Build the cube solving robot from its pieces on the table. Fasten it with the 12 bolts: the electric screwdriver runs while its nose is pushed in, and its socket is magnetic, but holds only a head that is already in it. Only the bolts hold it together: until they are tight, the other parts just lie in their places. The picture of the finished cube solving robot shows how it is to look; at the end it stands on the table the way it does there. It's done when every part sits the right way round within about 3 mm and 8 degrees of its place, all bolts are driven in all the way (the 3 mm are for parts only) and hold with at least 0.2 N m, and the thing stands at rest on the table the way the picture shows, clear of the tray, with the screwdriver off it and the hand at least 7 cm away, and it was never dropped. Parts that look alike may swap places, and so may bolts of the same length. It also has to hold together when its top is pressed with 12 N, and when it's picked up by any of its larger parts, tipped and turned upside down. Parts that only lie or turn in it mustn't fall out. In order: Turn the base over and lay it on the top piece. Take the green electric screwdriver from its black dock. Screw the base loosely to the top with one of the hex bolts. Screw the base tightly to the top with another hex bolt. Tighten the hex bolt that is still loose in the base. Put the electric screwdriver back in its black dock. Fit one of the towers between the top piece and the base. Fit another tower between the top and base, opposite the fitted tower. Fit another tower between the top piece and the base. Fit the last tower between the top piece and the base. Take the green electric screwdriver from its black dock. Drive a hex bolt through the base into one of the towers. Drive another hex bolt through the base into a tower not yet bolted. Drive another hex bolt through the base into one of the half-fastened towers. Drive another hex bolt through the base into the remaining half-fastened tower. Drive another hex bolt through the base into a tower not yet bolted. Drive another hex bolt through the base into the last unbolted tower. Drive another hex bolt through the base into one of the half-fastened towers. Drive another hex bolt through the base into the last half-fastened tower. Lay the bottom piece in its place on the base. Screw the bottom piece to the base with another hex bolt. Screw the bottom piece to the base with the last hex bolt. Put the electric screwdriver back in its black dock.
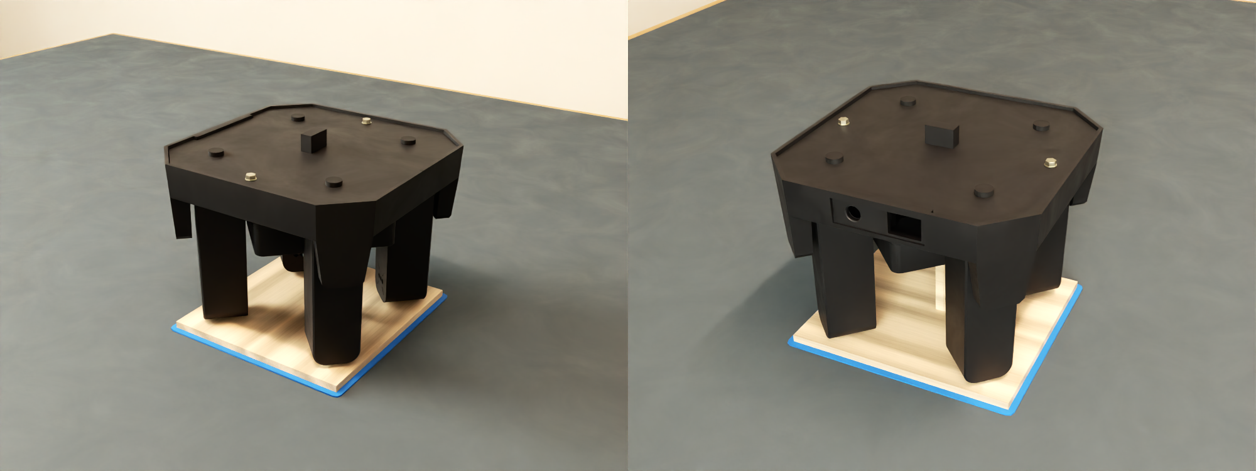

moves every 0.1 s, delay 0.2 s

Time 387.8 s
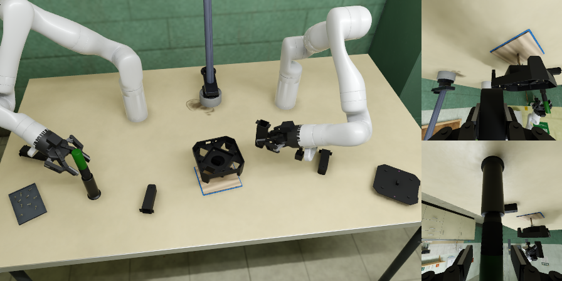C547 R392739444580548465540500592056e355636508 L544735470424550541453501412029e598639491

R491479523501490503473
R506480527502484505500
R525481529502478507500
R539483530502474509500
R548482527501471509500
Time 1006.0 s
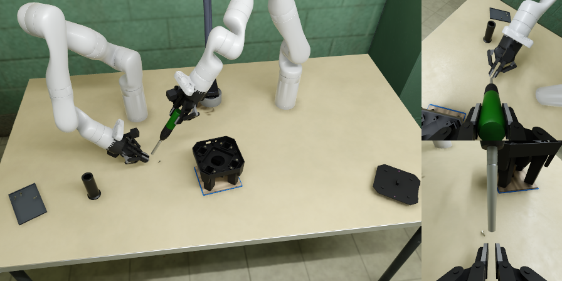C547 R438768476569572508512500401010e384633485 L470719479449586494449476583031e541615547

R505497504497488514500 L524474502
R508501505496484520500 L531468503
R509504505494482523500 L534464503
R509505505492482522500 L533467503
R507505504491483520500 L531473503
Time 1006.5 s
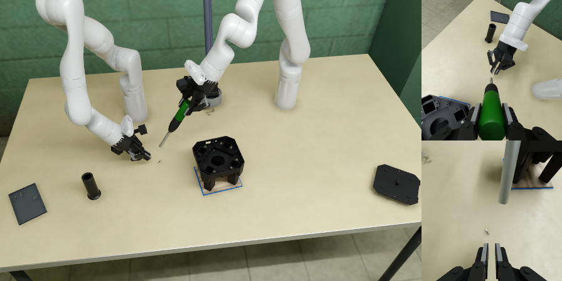C547 R440766477551585514528499404010e401624490 L480708480449586494449476583031e551610551

R507506504491484519500 L528477503
R507506502491486517500 L523480503
R507506502491487515500 L518482503
R506506502491487514500 L516484502
R506508502491487513500 L514486500
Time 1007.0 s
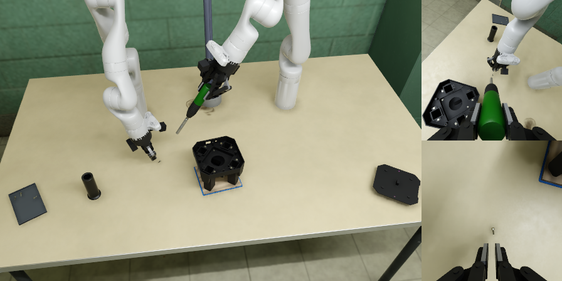C547 R444770479515598510555500417010e429617499 L496693482449586494449476583031e566606557

R506509501492490511500 L511490500
R503507501495494507500 L505495501
R501504500
R499503501499499501500
L500499500
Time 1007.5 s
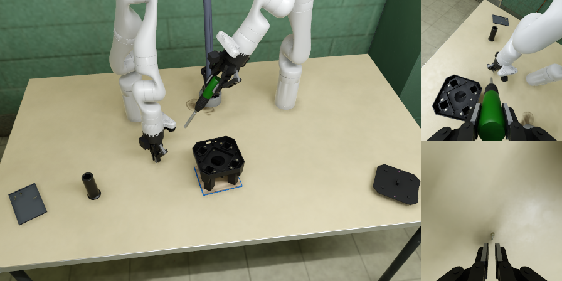C547 R447773480496600496570501429010e449618506 L502687482449586494449476583031e571605559

R500500500
hold
hold
hold
hold
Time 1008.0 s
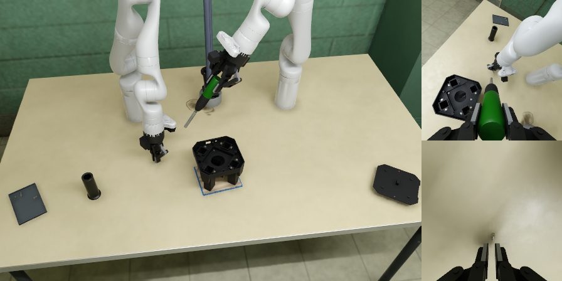C547 R447774480495600495571500429010e450618506 L502688483449586494449476583031e571605559

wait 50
R500501500500501500500
R500502500500502500500
R501504501500504500500
R501505500500505500500e509504497
R500505500500505500500
R500505499500504500500
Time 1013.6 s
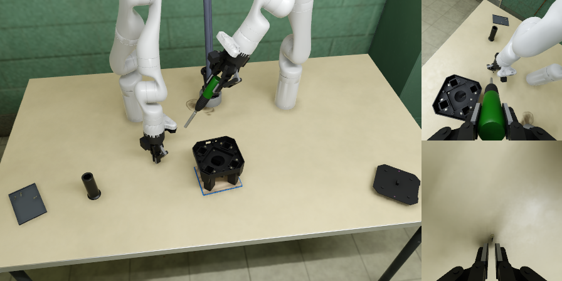C547 R447775480495600496568501426010e451619505 L502688483449586494449476583031e571605559

R500505500
R501504500500501500500e505504497
R500503500
R500502500
R500502501
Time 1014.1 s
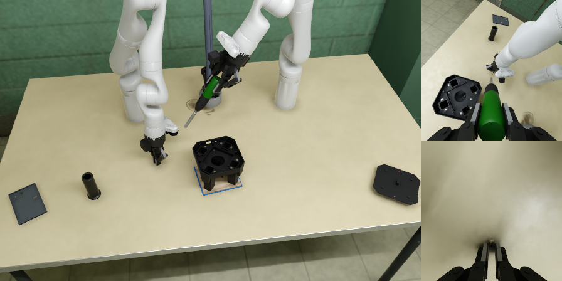C547 R447778480494600496564501423010e455621503 L502688483449586494449476583031e571605559

hold
hold
R500502501500500500497
hold
hold
R501502500500500500495
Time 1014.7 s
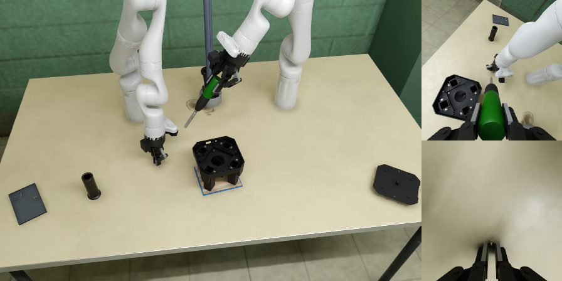C547 R447778480494600496564500423010e455621503 L502688483449586494449476583031e571605559

hold
hold
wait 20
R500500500
R500496500
R500489500501501499500
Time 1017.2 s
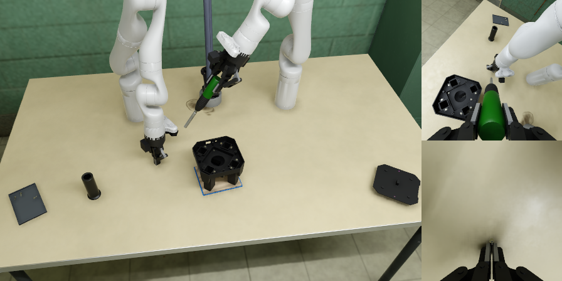C547 R447778480494600496564500423002e455622503 L502688483449586494449476583031e571605559

R500484499502502497500
R498485499505504493500
R496488499508507489500
R495492498510508486500
R495496498510508484500
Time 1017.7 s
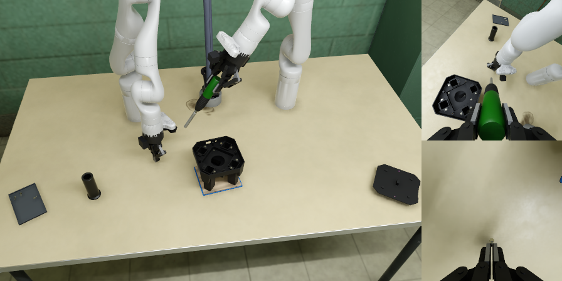C547 R447772480499600499561500421002e449618506 L502688482449586494449476583031e571605559

R495499498509509484500
R496500497509509484500
R495500497509510482500
R494500498510511478500
R493500497509512476500
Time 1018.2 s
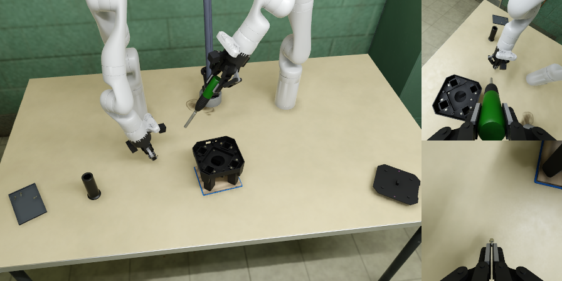C547 R445770479525596514548500413002e427619494 L502688483449586494449476583031e571605559

R493500496509514473500
R492501496509515470500
R492500496507515470500
R493500496506514473500
R495500497504510480500
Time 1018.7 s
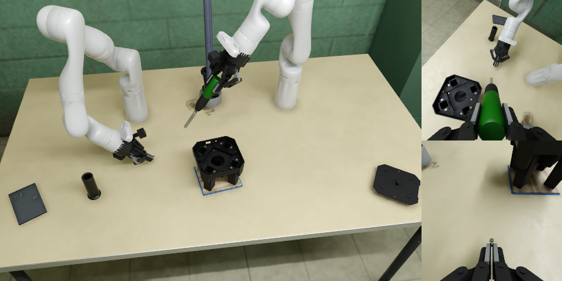C547 R441770477567572519528500404002e395635478 L502688483449586494449476583031e571605559

R497500498502506487500
R499500499
R499500500500502498500
hold
R500500500500500500500
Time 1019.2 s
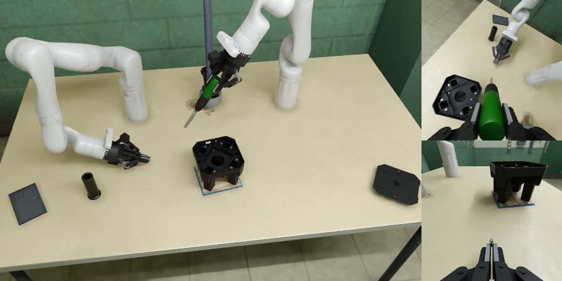C547 R439769476588547511513500401002e371653473 L502688483449586494449476583031e571605559

hold
hold
hold
hold
hold
hold
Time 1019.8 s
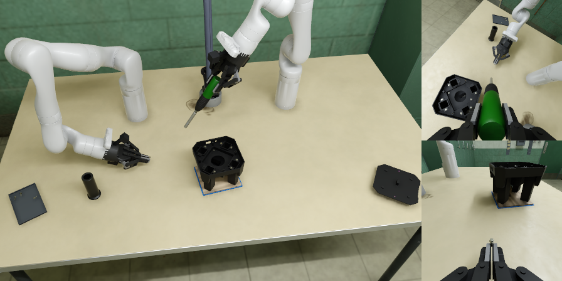C547 R439769475588547511512500401002e371653473 L502688483449586494449476583031e571605559

L498501500501498500500
L495503500503495500500
L490508500505490499500e485502499
L484513498508484499500
L478520498512479498500e469506496
L475523496514475499500e458509497
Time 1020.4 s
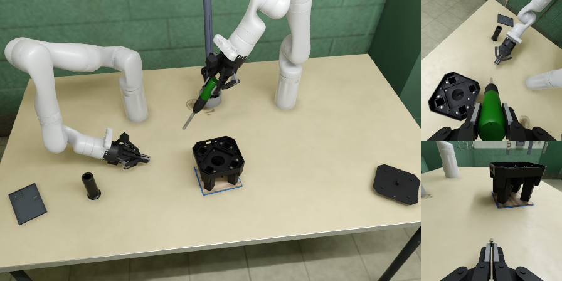C547 R439769475588547511512500401002e371653473 L499690482451587494440471575031e568606559

L473524497515473500500e453513500
L473523497514473502500
L472523497514473503500
L472523497513474504500
L472523498512476504500
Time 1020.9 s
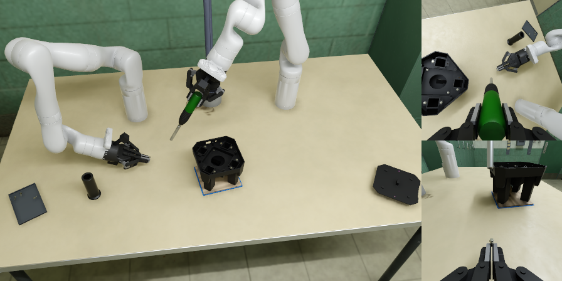C547 R439769475588547511512500401002e371653473 L486703480453588494415457530031e547611557

L477520498509481504500e477511499
L483516498506487504500
L491509498503493503500
L496504499
hold
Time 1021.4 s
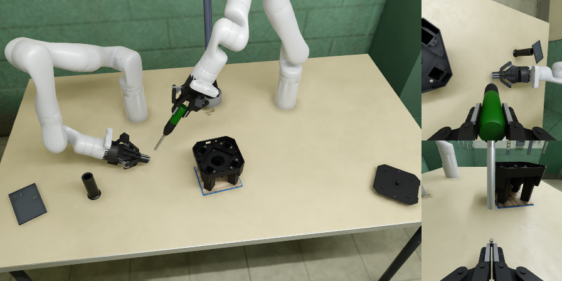C547 R439769475588547511512500401002e371653473 L473714479450586493414449491031e534617556

L500500500500500500500
hold
L500499500
hold
hold
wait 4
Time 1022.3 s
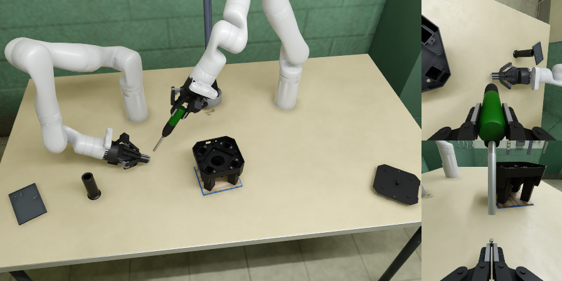C547 R439769475588547511512500401002e371653473 L473715479450586492414449490031e533618555

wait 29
L499501500
L498504500
L497508500
L497508499
L496508499
L496507499
L496506500
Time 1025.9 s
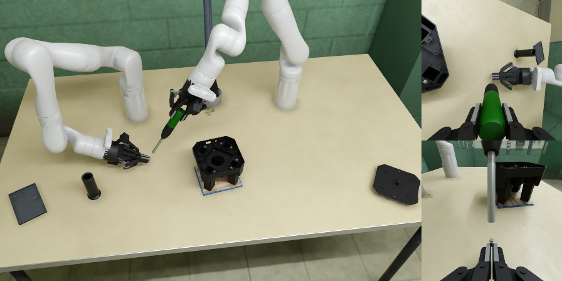C547 R439769475588547511512500401002e371653473 L472718479450586493414449490031e531619554

L497504500
L498504500
L498504500
L498502500
L499501500
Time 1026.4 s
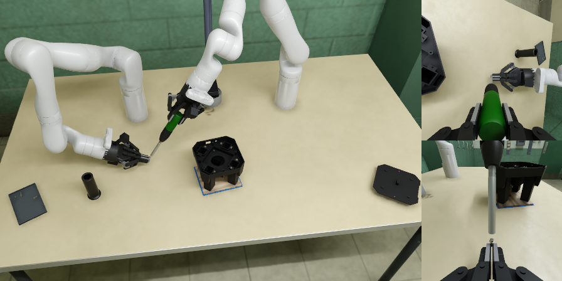C547 R439769475588547511512500401002e371653473 L470721478450586492414449490031e529620553

L499501500
L499501500
L499500500
hold
L499500500
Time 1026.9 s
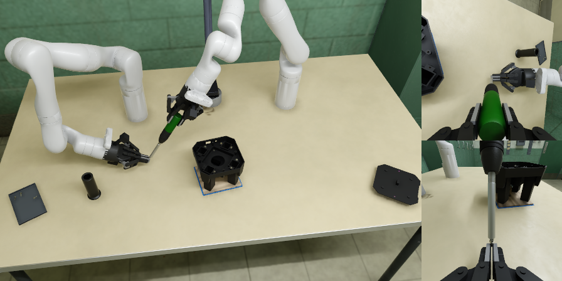C547 R439769475588547511512500401002e371653473 L469723478450586492414449490031e528621553

hold
L500500500
L500500499
hold
hold
L500500500
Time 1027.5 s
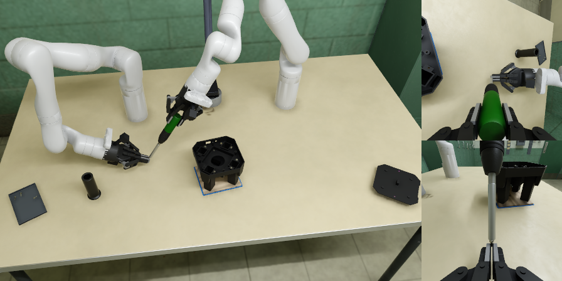C547 R439769475588547511512500401002e371653473 L469723478450586492415449490031e528621553

hold
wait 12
R500499500500500501500
R500499500500500505500 L499500500
R499498500499500510500
R499497500499500513500
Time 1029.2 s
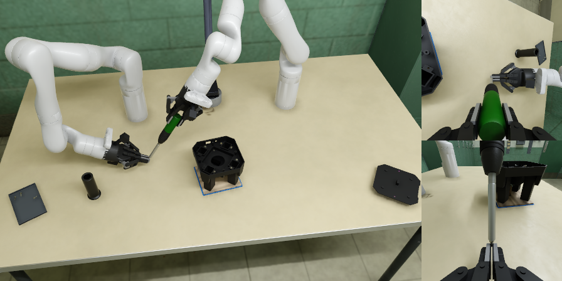C547 R439769475587548510512500401002e371653473 L469723478449586493415449490031e528621553

R499497500499500515500 L498499501
R500496500498499517500
R499496500498500517500 L498500500499501500500
R499497500499500510500 L499501500497506501500
L499501500493511500500
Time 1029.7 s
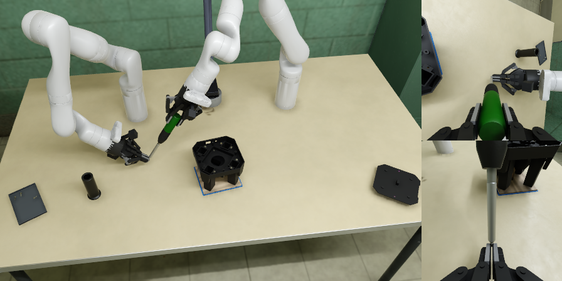C547 R438768475570571509512500401002e387636480 L468723478450586492414450490031e528621553

L499501501490517499500e509495495
L499501500487522499500e516493488
L500502499486524499500e518493486
L500501500486524499500
R501498501 L499501500486524499500
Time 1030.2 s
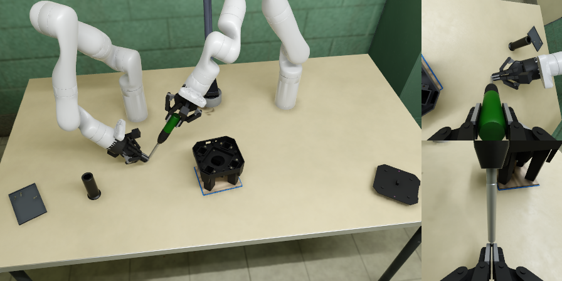C547 R438768475566575508512500401002e393631483 L468723478449586493415452523031e532619550

L500500500486524499500
L500500500486524499500
R500499500500500500500 L500500500487523499500
L499499499488520499500
L499499500491516499500
